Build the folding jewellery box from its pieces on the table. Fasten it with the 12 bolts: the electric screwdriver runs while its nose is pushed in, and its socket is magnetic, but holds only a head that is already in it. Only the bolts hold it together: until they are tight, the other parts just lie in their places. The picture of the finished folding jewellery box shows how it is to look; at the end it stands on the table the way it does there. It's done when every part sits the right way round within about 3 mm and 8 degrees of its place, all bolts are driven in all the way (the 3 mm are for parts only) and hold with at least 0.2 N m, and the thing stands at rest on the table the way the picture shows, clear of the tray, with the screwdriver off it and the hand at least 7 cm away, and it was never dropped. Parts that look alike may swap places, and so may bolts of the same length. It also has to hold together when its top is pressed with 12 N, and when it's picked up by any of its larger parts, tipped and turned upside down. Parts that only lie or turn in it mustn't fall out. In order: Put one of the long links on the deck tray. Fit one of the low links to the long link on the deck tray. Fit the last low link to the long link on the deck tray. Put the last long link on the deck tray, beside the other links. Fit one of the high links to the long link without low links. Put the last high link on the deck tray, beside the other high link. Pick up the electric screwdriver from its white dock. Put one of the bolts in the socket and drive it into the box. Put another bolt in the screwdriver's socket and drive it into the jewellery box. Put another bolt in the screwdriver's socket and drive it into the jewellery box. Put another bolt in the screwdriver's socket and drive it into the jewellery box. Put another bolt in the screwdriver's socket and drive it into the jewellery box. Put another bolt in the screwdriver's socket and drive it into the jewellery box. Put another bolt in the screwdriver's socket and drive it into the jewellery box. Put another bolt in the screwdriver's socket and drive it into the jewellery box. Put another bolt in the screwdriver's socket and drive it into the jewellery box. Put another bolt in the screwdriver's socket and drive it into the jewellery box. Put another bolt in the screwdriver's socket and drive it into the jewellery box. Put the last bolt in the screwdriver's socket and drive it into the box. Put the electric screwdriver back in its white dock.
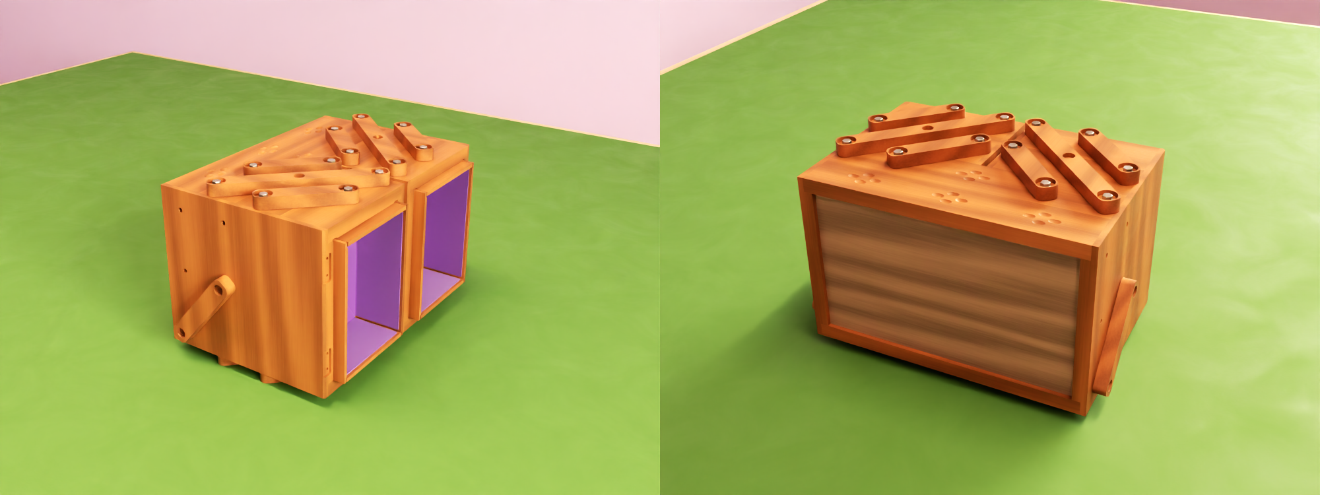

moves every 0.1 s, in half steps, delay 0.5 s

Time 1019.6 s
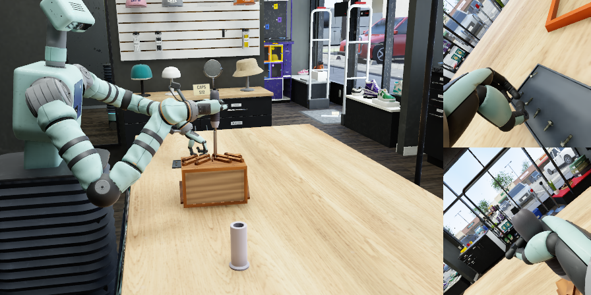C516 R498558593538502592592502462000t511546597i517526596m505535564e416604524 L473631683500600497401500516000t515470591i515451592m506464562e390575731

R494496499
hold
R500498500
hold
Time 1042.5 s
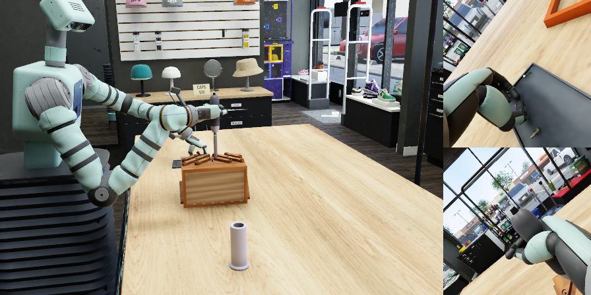C516 R498562594539503592592501461000t511546598i517526596m505535564e410613546 L474636681500600496400500510000t515470591i515451592m506464562e391579728

hold
hold
hold
hold
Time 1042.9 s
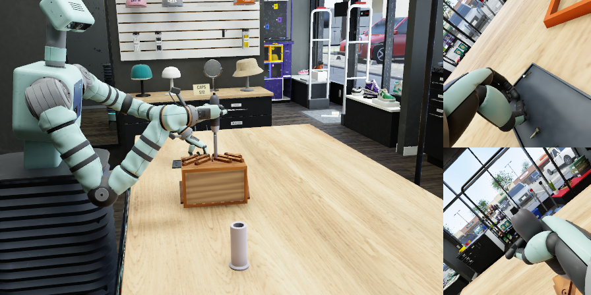C516 R498562594539503592592502461000t511546598i518525596m505535564e410613546 L474635681500600496401500510000t515470591i515451592m506464562e391579728

hold
hold
hold
L500498498
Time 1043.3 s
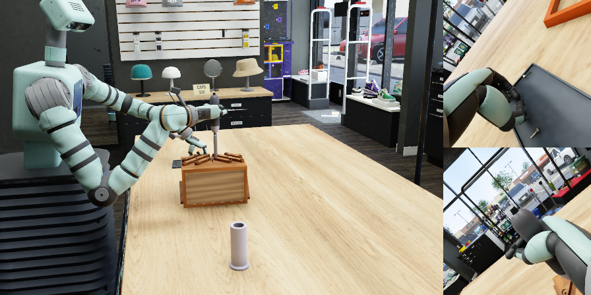C516 R498562594539503592592501461000t511546598i517525596m505535564e410613546 L474635681500600496401500510000t515470591i515451592m506464562e391579728

L500500498
L500500498
hold
L500500500
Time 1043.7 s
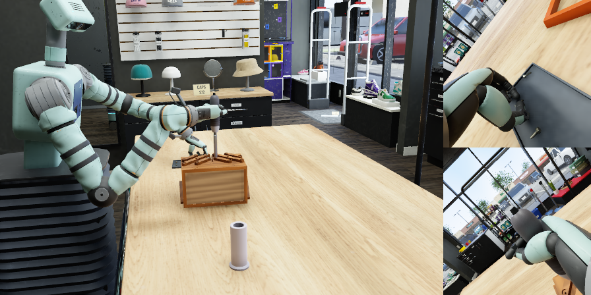C516 R498562594539503592592501461000t511546598i517525596m505535564e410613546 L474635681500600496401500510000t515470591i515451592m506464562e391579728

Lt500498500i500501500
Lt500495500i501505500
L498498498
L498500498t500496500i501505500
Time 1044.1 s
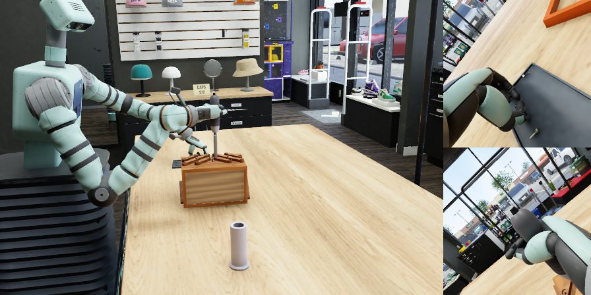C516 R498562594539503592592501461000t511546598i517525596m505535564e410613546 L474636681500600496401500510000t515470591i515451592m506464562e391580728

Lt500500499i500500499
Lt500500499i500501499m500500499
Lm500500498
L500498498
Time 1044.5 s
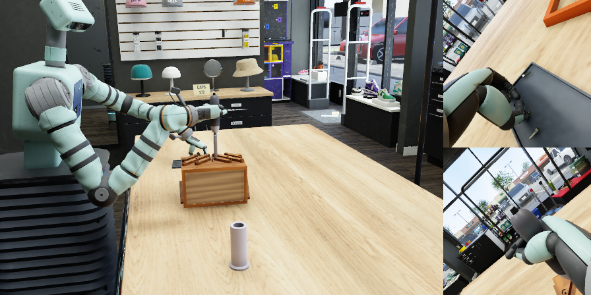C516 R498562594539503592592501461000t511546598i517525596m505535564e410613546 L474636681500600496401500510000t515466591i516455592m506464562e391580728

Lt500499500m500500498
Lm500500498
hold
hold
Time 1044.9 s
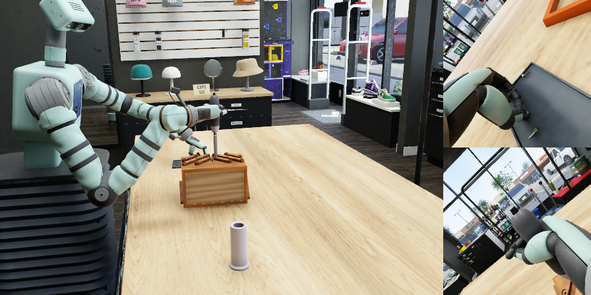C516 R498562594539503592592501461000t511546598i517525596m505535564e410613546 L474636681500600496401500510000t515466590i516455591m506464561e391580728

hold
hold
hold
hold
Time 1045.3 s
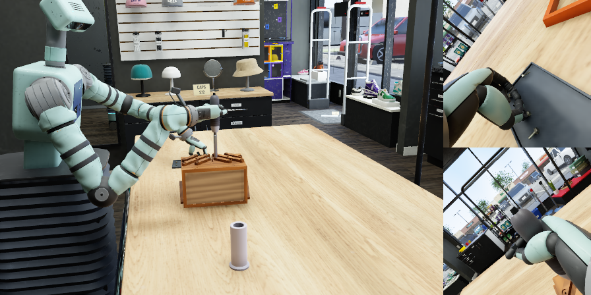C516 R498562594539503592592501461000t511546598i517525596m505535564e410613546 L474636681500600496401500510000t515466590i516455591m506464559e391580728

hold
hold
hold
Le488530488
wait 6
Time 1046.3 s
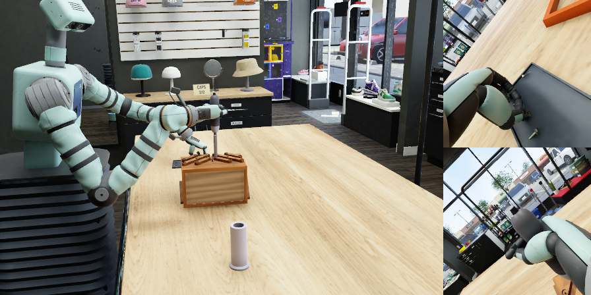C516 R498562594539503592592502461000t511546598i517525596m505535564e410613546 L474636681500600496401500510000t515466590i516455591m506464559e389583726

hold
hold
hold
hold
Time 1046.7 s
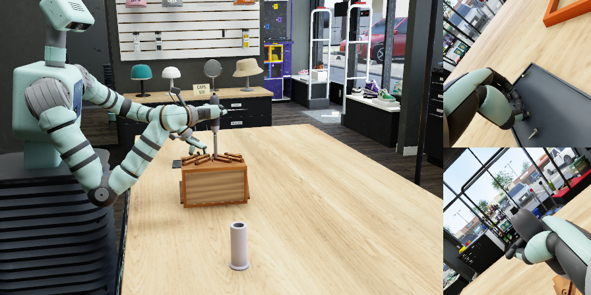C516 R498562594539503592592501461000t511546598i517525596m505535564e410613546 L474636681500600496401500510000t515466590i516455591m506464559e389583726

Lt501499499
hold
hold
Lt500499500
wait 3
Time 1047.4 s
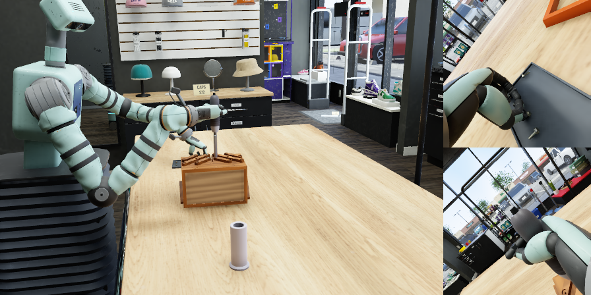C516 R498562594539503592592501461000t511546598i517525596m505535564e410613546 L474636681500600496401500510000t515466590i516455591m506464559e389583726

hold
hold
hold
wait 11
L500496500
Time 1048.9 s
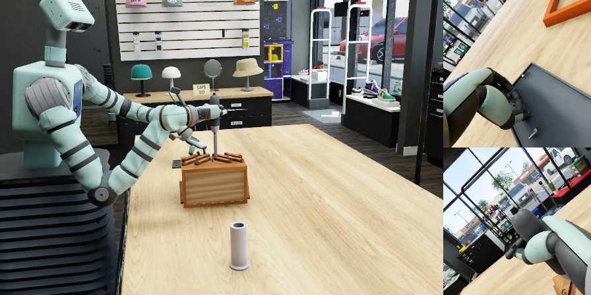C516 R498562594539503592592501461000t511546598i517525596m505535564e410613546 L474636681500600496401500510000t515466590i516455591m506464559e389583726

L500486500
L498472498
L497452492506502497500
L496438484511506494500
L495432479517510489500
R500500498 L494436475522514487500
R498486498e510494484 L494446475526514486500
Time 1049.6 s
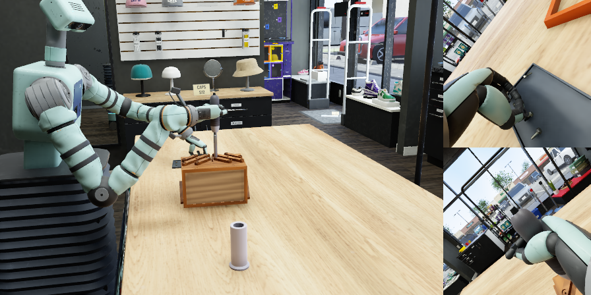C516 R498562594539503592592502461000t511546598i517525596m505535564e410613546 L474634681500600496400500510000t515466590i516455591m506464559e390583727

R496468503e525486476 L493456477528514486500
R492446517502494500500 L493460477528516484500
R483434535500488500500 L493464479526516484500
R475430550500484500500 L493466481526514484500
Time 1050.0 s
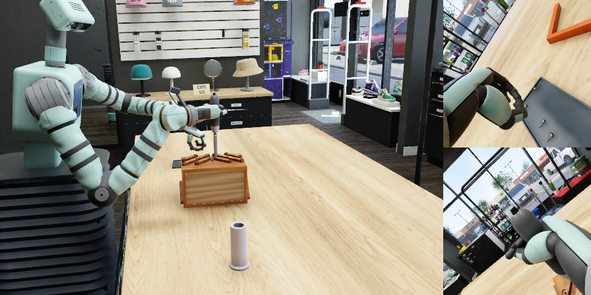C516 R498562594539503592592501461000t511546598i517525596m505535564e410613546 L473620677508599508402506518000t515466590i516455591m506464559e392578729

R473436561500480502500 L493468479526514484500
R472450569500476502500 L493468477528516484500
R469466575498474502500 L493470479528516486500
R468480582498472502500 L493474479526514486500
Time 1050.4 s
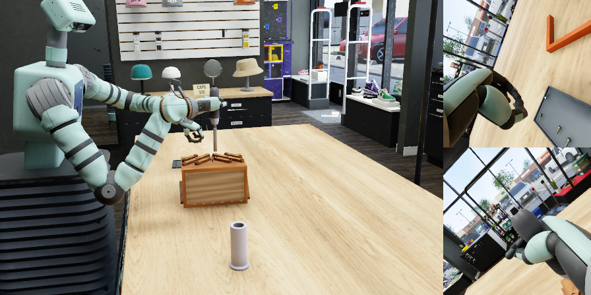C516 R497552598534502594594502466000t511546598i517526596m505535564e417609544 L473611673522594527406513531000t515466590i516455591m506464559e395576728

R466488586500472500500e521480521 L493474479526514484500
R464492586500472500500e525476504 L491476479528516484500
R462496583498470502500 L491480479528516484500
R462498583498470502500 L493482477526514484500
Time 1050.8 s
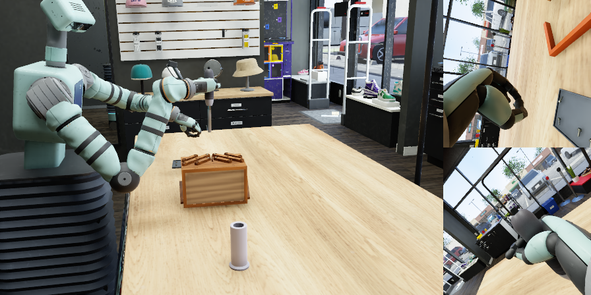C516 R490542614518503598598504482000t511546598i517526596m505535564e427603550 L472604669537583542412516545000t515466590i516455591m506464559e398576725

R464498586500470502500e525472517 L495482479526514484500
R465496588500470502500e530464514 L493484479526516484500
R464494586500470502500i502493496 L493486479528516484500
R462498586500470502500e526462526 L493486481528514484500
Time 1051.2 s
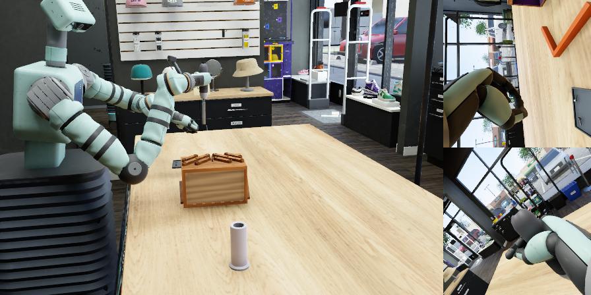C516 R482540634496503600600505504000t511546598i517526596m505535564e432598554 L471599665552567553420516558000t515466590i516455591m506464559e401576723

R462502586500470502500e528458524 L493486483526514486500
R462504585498470502500i502492494e530452524 L493488481526514486500
R463508578500472502500e528450524 L493490479526514484500
R471518563500478502500e521458517 L493492481522514487500
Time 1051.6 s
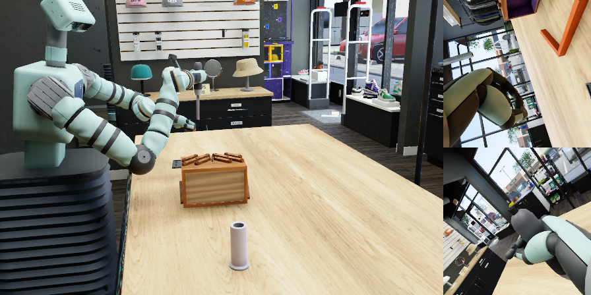C516 R474540651476502597597506523000t511546598i517526596m505535564e436593557 L470596661564551558428513568000t515466590i516455591m506464559e403576722

R480526545500484500500 L493496483519512489500
R489528522500492500500 L494498485515508492500
R496524503 L494498489509504495500
R499512496 L497496494504502497500
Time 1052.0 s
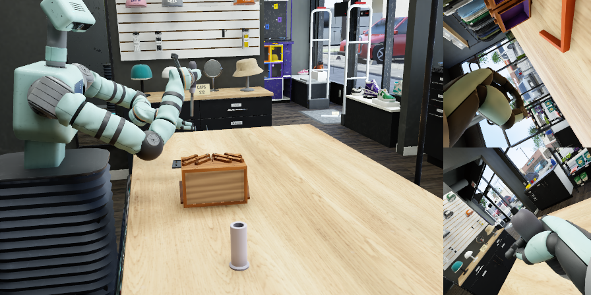C516 R464542672452501588588508548000t511546598i517526596m505535564e443582565 L470593656576528558438505578000t515466590i516455591m506464559e405575720

R497500496
R497496496498500498500
R498496498 L498498498
hold
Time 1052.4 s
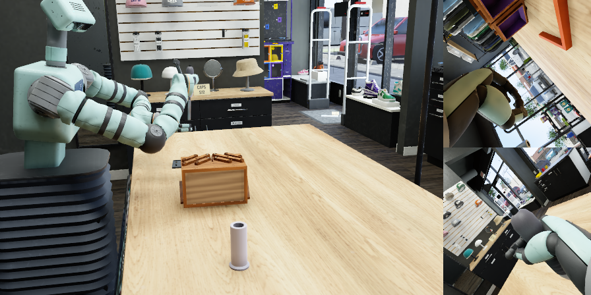C516 R462548679446500584584508554000t511546597i517526596m505535564e443581567 L469592653581517556443500582000t515466590i516455591m506464559e407575719

hold
hold
hold
hold
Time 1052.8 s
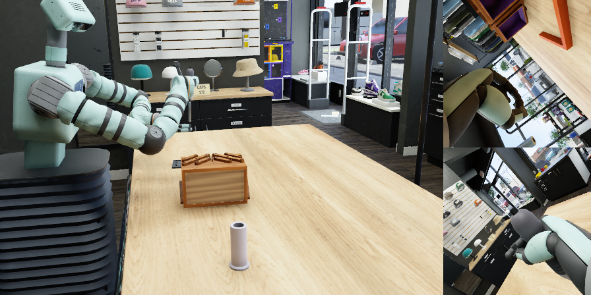C516 R462548679446501584584508554000t511546597i517526596m505535564e443581567 L469592653582516556444500583000t515466590i516455591m506464559e407574720

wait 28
Lt499500500
hold
hold
hold
hold
hold
hold
hold
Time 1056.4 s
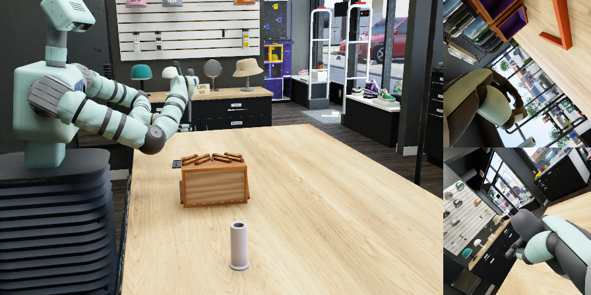C516 R462548679446501584584508554000t511546597i517526596m505535564e443581567 L469592653582516556444500583000t514466590i516455591m506464559e407574720

hold
Rt510513493 Lt500499500
hold
Li500501500
hold
Ri501493496 Li500502499
hold
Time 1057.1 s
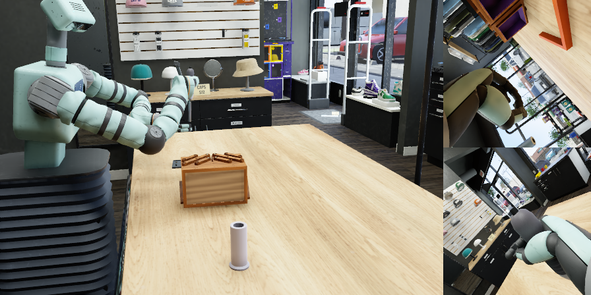C516 R462548679446501584584508554000t511546597i517526596m505535564e443581567 L469592653582516556444500583000t514466590i516455591m506464559e407574720

Ri502493495
Ri502491493
hold
Ri501493495
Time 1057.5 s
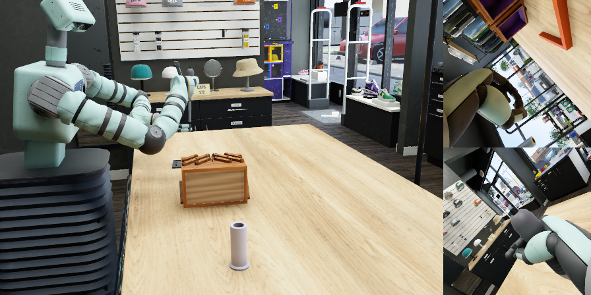C516 R462548679446501584584508554000t511546598i517526596m505535564e443581567 L469592653582516556444500583000t514466590i516456592m506464559e407574720

hold
Lt501499499
hold
hold
hold
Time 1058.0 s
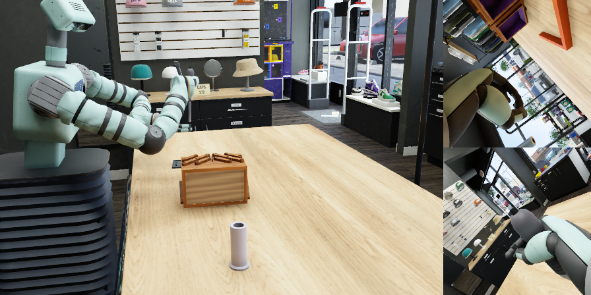C516 R462548679446501584584508554000t511546597i517525596m505535564e443581567 L469592653582516556444500583000t514466590i516456591m506464559e407574720

hold
hold
hold
hold
hold
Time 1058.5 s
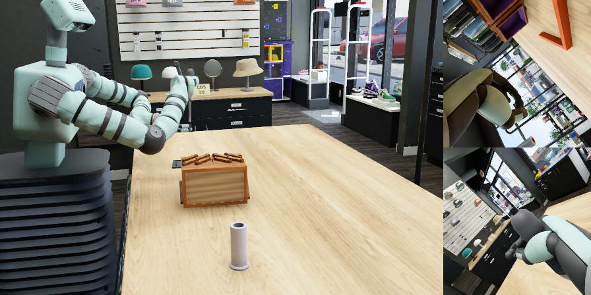C516 R462548679446501584584508554000t511546597i517526596m505535564e443581567 L469592653582516556444500583000t515466590i516456591m506464559e407574720

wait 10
Rt509513493
hold
hold
R497494496500502498500i502492495
R497490494497506496500
R497486492493512495500
R498482486493520493500i502491493
R501484480493526491500e499506492
R506490473495528495500e498510486
R512496470499528496500i501493495e494516485
R510500472499526496500
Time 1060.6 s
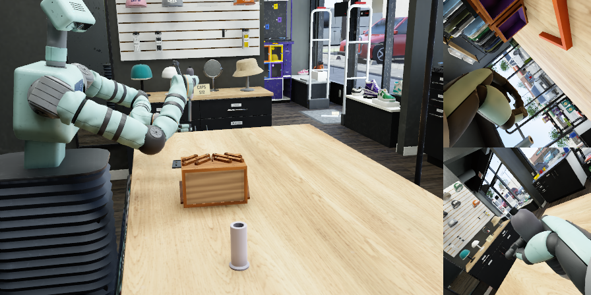C516 R462548678448503586586508551000t511546597i517526597m505535564e443581567 L469592653582516556444500583000t515466590i516456591m506464559e407574720

R508504474500522498500
R505508479500514498500
R502508486500508498500
R501504492500504500500
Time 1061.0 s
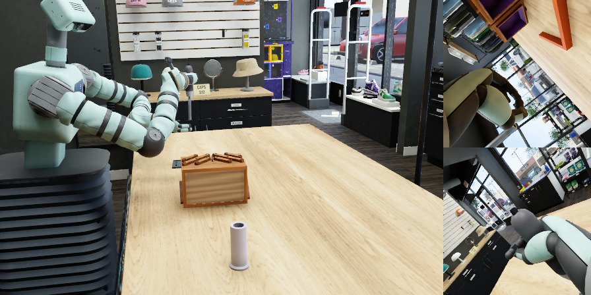C516 R464546674466509594594505533000t511546597i517525596m505535564e442582565 L469592653582516556444500583000t515466590i516456591m506464559e407575720

hold
Lt499499500
hold
hold
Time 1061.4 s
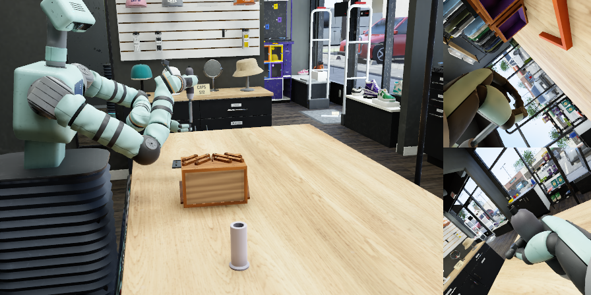C516 R467548669480509598598504519000t511546597i517525596m505535564e438589564 L469592653582516556444500583000t515466590i516456591m506464559e407574720

hold
Lt500498499
hold
hold
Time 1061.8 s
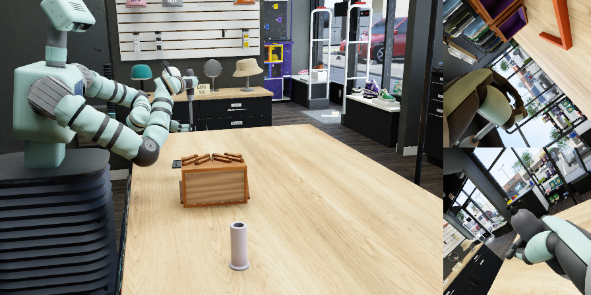C516 R467549669481509598598504519000t511546597i517525596m505535564e438589564 L469592653582516556444500583000t514466590i516456591m506464559e407574720

hold
hold
hold
hold
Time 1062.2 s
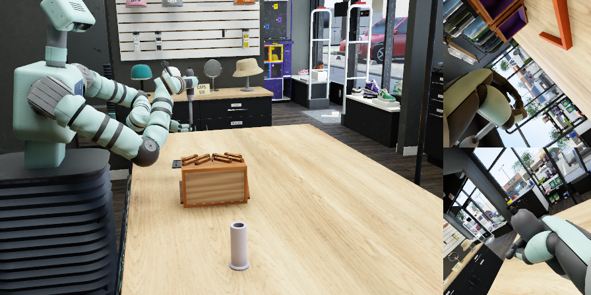C516 R467549669481509598598504519000t511546597i517525596m505535564e438589564 L469592653582516556444500583000t514466591i516456591m506464559e407574720

Lt501498499
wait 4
Li500501500
hold
hold
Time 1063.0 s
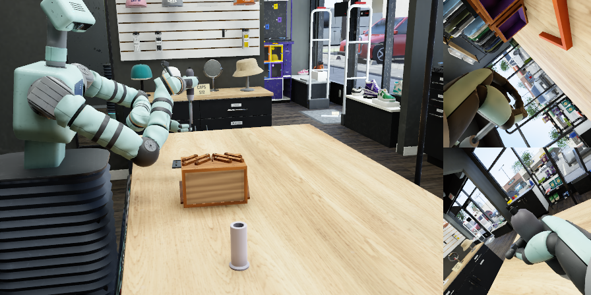C516 R467549669481509598598504519000t511546597i517525596m505535564e438589564 L469592653582516556444500583000t515466591i516456591m506464559e407574720

hold
hold
hold
hold
hold
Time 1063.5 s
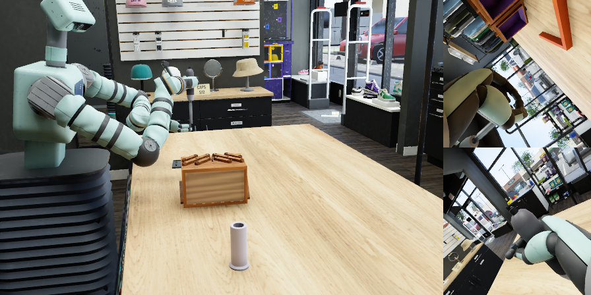C516 R467549669481509598598504519000t511546597i517525596m505535564e438589564 L469592653582516556444500583000t515466591i516456592m506464559e407574720

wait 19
Ri502492495
hold
Ri502492494
Ri502491493
hold
Ri501493495
hold
hold
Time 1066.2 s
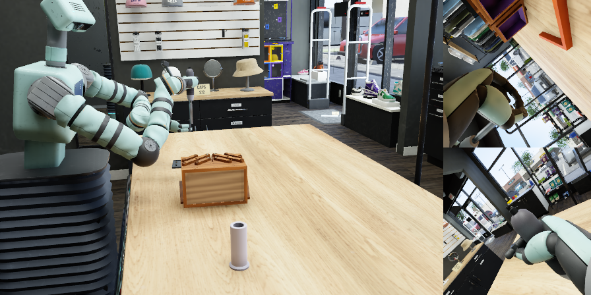C516 R467549669481509598598504519000t511546597i517526596m505535564e438589564 L469592653582516556444500583000t515466591i516456592m506464559e407574720

hold
Ri502492495
R492496501498496500500
R486498504498492500500i502492494
R488498502i502491493
R494498499500498500500t509512494
R496498499i501493495
R498500498t509513493
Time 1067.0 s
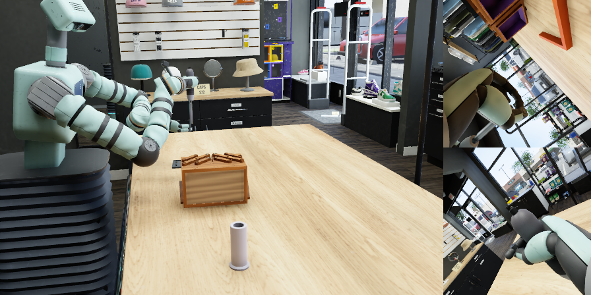C516 R466549669480509598598504520000t511546597i517526597m505535564e438589564 L469592653582516556444500583000t515466591i516456592m506464559e407574720

L498496498
R497500496
R495500497
hold
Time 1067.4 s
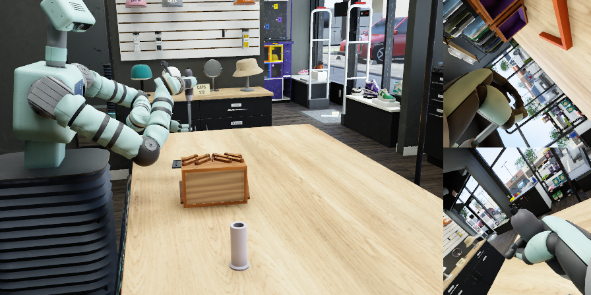C516 R465549670477509597597505523000t511546598i517525596m505535564e438589563 L469592653582516556444500583000t515466591i516456592m506464559e407574720

R498498498
R496498499
R493498497
hold
